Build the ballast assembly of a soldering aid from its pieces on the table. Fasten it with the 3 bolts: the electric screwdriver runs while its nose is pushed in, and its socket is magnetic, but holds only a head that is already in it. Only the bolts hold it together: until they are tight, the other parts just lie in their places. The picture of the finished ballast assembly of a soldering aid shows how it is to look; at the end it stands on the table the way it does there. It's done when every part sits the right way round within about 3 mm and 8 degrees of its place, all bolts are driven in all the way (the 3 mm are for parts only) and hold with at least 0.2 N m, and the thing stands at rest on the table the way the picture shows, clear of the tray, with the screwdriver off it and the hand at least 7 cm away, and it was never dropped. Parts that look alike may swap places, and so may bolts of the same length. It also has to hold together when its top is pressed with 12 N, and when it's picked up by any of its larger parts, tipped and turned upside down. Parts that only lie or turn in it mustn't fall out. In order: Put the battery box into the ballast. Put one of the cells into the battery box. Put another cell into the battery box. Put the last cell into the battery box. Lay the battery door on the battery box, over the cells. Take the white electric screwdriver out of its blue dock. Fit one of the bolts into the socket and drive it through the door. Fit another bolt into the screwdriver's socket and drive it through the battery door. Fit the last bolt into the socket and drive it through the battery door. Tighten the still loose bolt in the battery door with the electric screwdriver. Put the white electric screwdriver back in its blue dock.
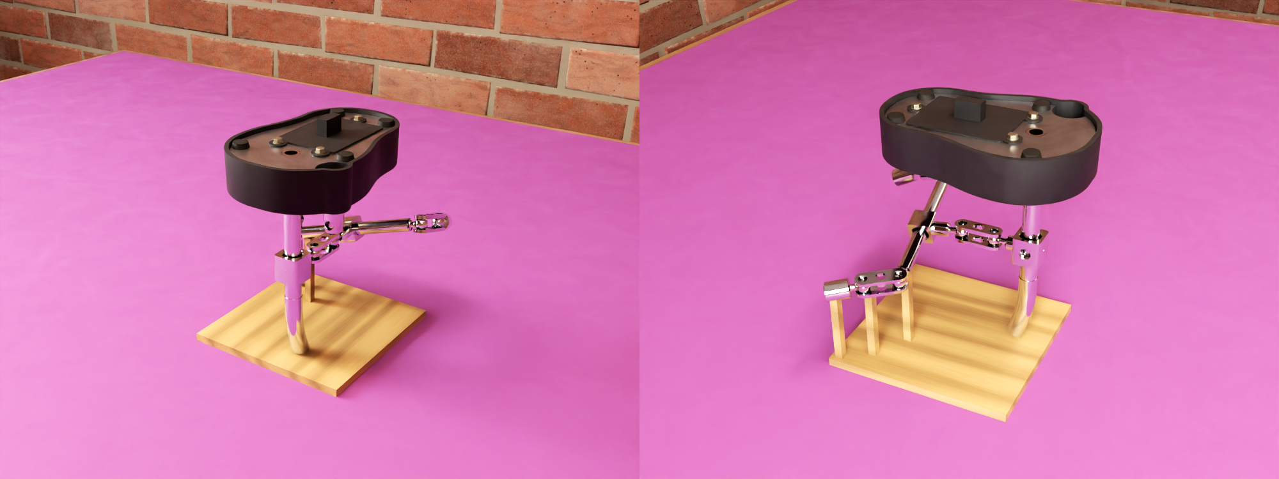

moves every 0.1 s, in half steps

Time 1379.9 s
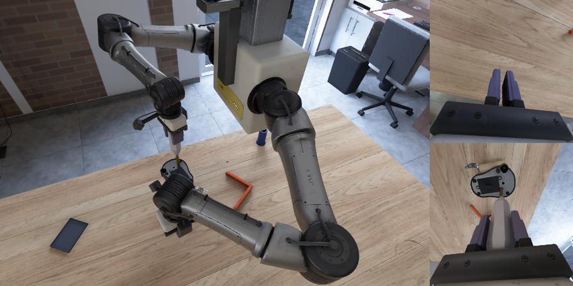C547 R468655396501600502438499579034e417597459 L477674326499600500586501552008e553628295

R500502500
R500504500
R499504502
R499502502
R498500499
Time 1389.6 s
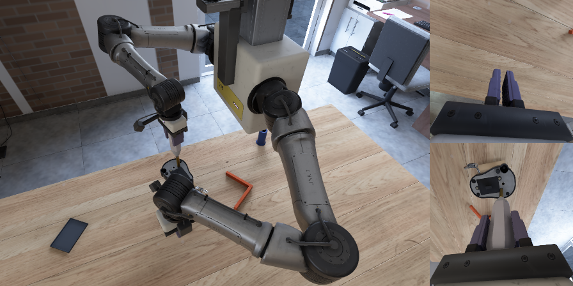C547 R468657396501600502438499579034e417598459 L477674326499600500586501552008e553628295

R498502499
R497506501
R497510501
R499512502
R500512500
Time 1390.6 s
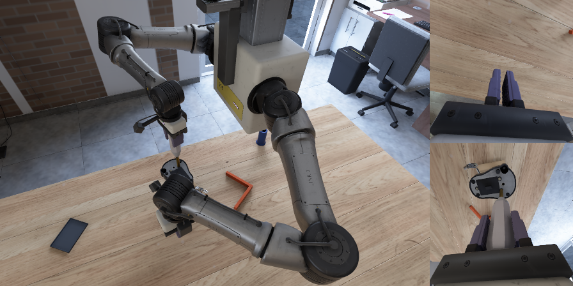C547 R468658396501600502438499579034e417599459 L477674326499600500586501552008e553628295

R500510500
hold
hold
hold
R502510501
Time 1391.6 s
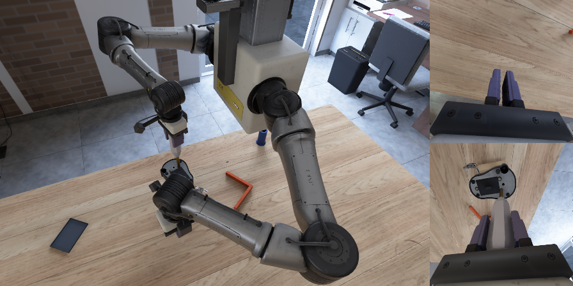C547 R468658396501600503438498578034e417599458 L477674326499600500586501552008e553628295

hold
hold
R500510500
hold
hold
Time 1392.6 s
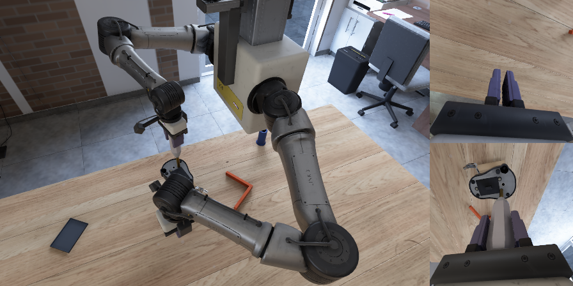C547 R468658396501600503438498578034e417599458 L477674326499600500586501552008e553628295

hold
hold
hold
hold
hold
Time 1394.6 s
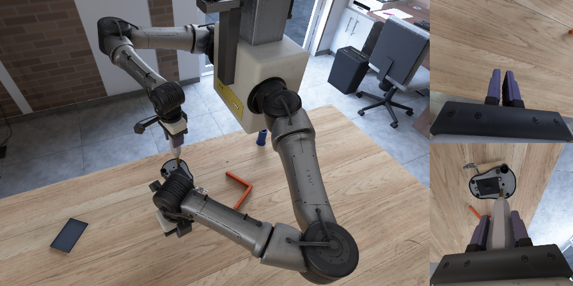C547 R468658396501600503438498578034e417599458 L477674326499600500586501552008e553628295

hold
hold
hold
hold
hold
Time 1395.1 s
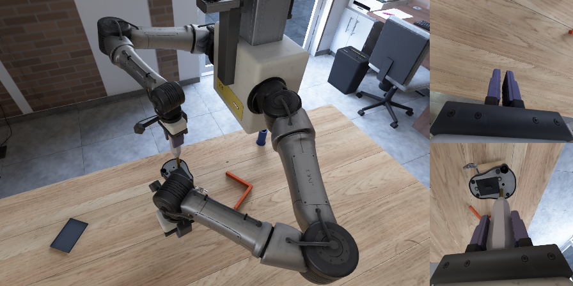C547 R468658396501600503438498578034e417599458 L477674326499600500586501552008e553628295

hold
hold
hold
hold
hold
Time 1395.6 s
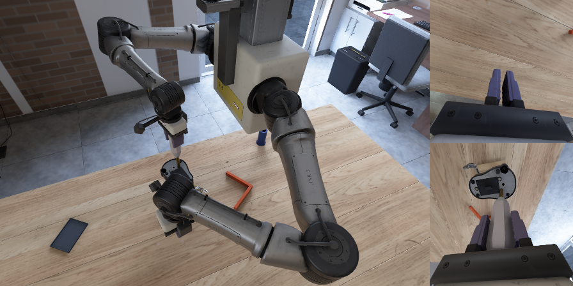C547 R468658396501600503438498578034e417599458 L477674326499600500586501552008e553628295

hold
hold
hold
hold
hold
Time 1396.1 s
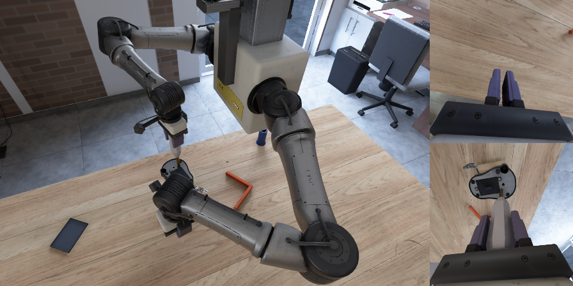C547 R468658396501600503438498578034e417599458 L477674326499600500586501552008e553628295

hold
hold
hold
hold
hold
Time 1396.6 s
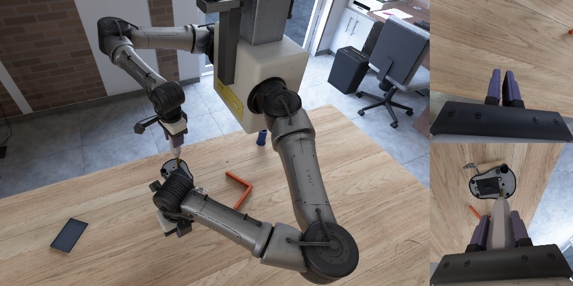C547 R468658396501600503438498578034e417599458 L477674326499600500586501552008e553628295

hold
hold
hold
hold
hold
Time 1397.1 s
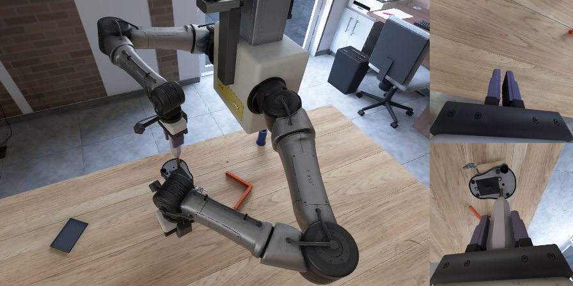C547 R468658396501600503438498578034e417599458 L477674326499600500586501552008e553628295

hold
hold
hold
hold
hold
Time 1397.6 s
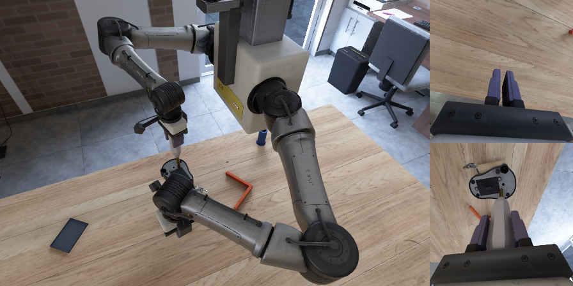C547 R468658396501600503438498578034e417599458 L477674326499600500586501552008e553628295

hold
hold
hold
hold
hold
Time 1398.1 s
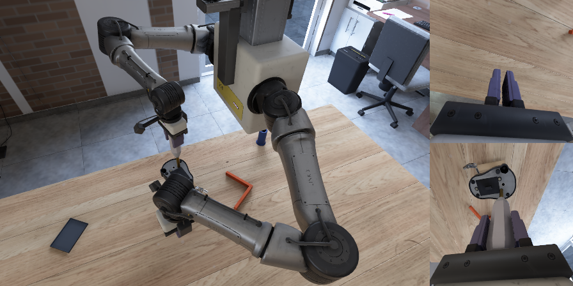C547 R468658396501600503438498578034e417599458 L477674326499600500586501552008e553628295

hold
hold
hold
hold
hold
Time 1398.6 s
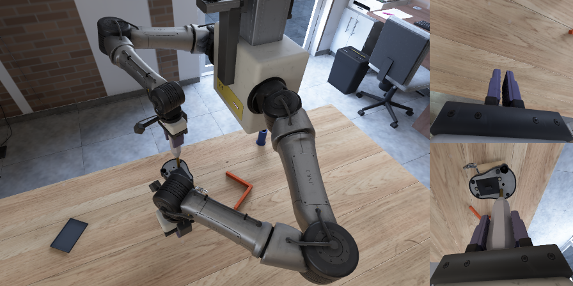C547 R468658396501600503438498578034e417599458 L477674326499600500586501552008e553628295

hold
hold
hold
hold
hold
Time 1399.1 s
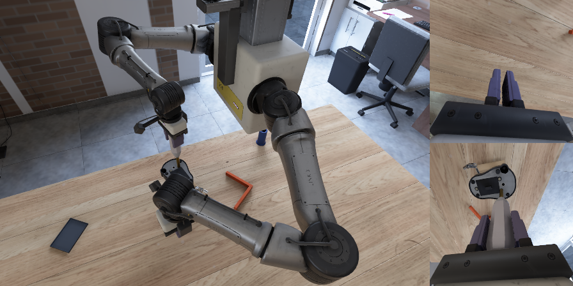C547 R468658396501600503438498578034e417599458 L477674326499600500586501552008e553628295

hold
hold
hold
hold
hold
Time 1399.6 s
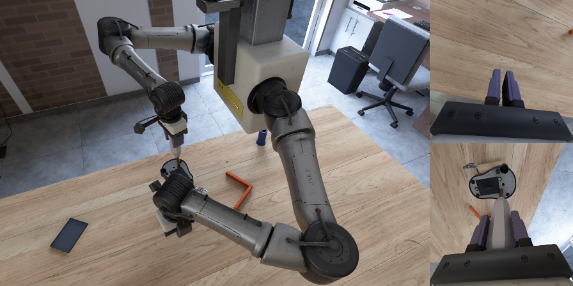C547 R468658396501600503438498578034e417599458 L477674326499600500586501552008e553628295

hold
hold
hold
hold
hold
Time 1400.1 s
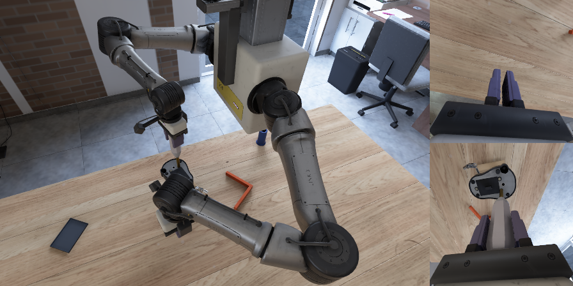C547 R468658396501600503438498578034e417599458 L477674326499600500586501552008e553628295

hold
hold
hold
hold
hold
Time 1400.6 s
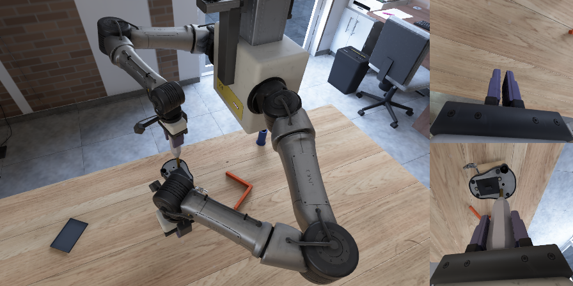C547 R468658396501600503438498578034e417599458 L477674326499600500586501552008e553628295

hold
hold
hold
hold
hold
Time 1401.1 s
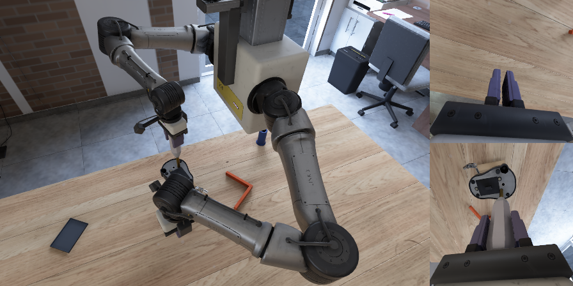C547 R468658396501600503438498578034e417599458 L477674326499600500586501552008e553628295

hold
hold
hold
hold
hold
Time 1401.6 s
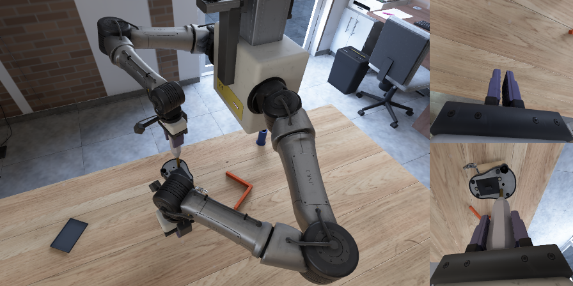C547 R468658396501600503438498578034e417599458 L477674326499600500586501552008e553628295

R500500500
R500486500
R500474500
R501464498
R497454496500492500500
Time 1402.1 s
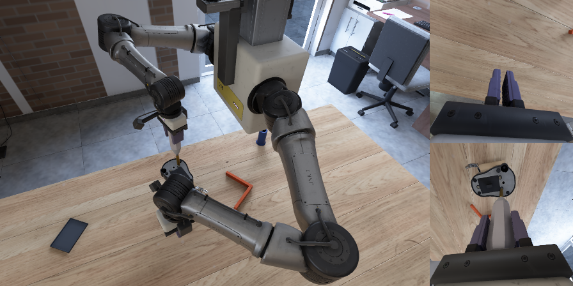C547 R468653396501600502438499578034e417597459 L477674326499600500586501552008e553628295

R494450494500482500500
R485458490498466499500
R477476483498448499500
R472492480498440499500
R472498480499442502500
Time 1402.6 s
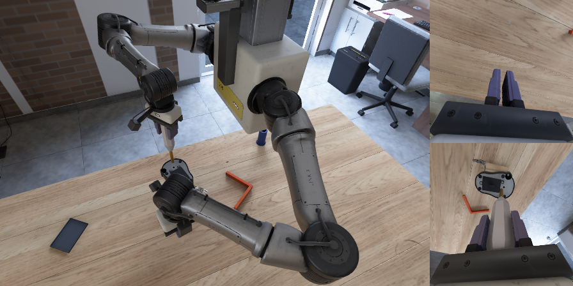C547 R463646393501600502413500549034e417596460 L477674326499600500586501552008e553628295

R480498487497458501500
hold
R498498499500496500500
R500498500
hold
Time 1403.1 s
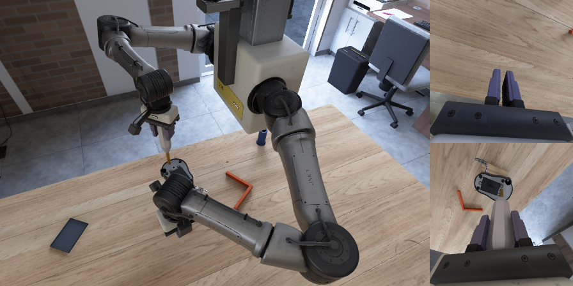C547 R461646392500600501407500537034e416598460 L477674326499600500586501552008e553628295

hold
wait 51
R500506500
R500522500e498508499
R502536501
R502538501
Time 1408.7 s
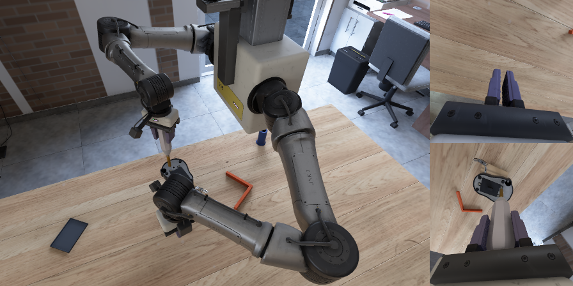C547 R461649392500600501407500537034e416599460 L477674326499600500586501552008e553628295

R502530501
R500520500
R500512500
R500508500
R500504500
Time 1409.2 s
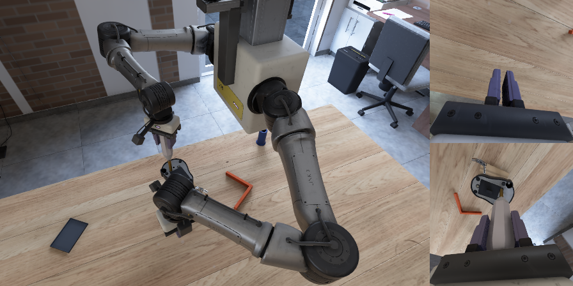C547 R461656392500600501407500537034e416603459 L477674326499600500586501552008e553628295

hold
hold
hold
hold
hold
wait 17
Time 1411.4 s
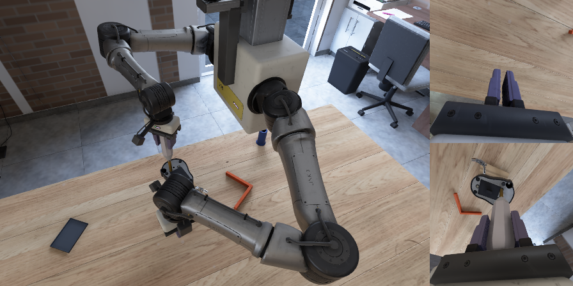C547 R461657392500600501407500537034e416603459 L477674326499600500586501552008e553628295

hold
hold
hold
hold
hold
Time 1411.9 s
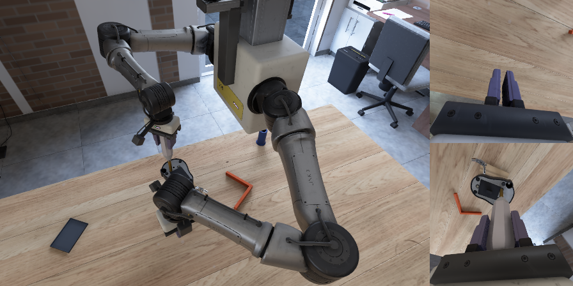C547 R461657392500600501407500537034e416603459 L477674326499600500586501552008e553628295

hold
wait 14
R500500500
R500504500
R500510500
R502512501
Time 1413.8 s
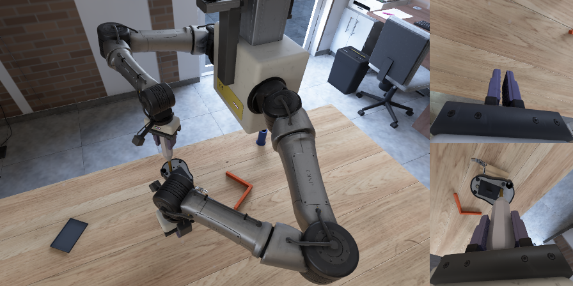C547 R461657392500600501407500537034e415603459 L477674326499600500586501552008e553628295

R502512501
hold
hold
R502510501
R500510500
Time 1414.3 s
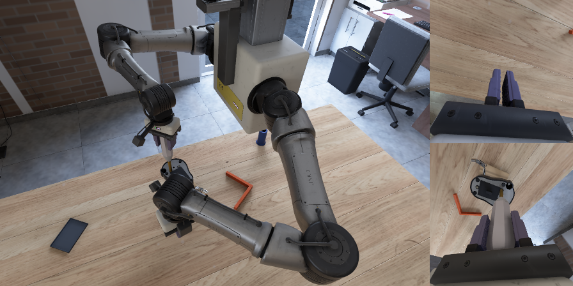C547 R461658392499600501407499537034e415604459 L477674326499600500586501552008e553628295

hold
R502512501
R502512501
hold
hold
